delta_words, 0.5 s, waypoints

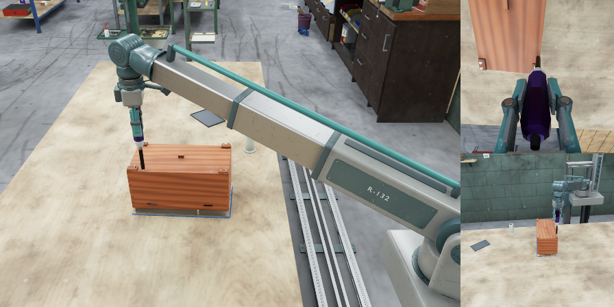R -263 579 1021, -1 100 2, 9 2 -100, 28. Base. Camera 899, 0 55 84, 100 0 0

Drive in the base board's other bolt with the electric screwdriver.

R right 1 down 8 tipright 1 close 28
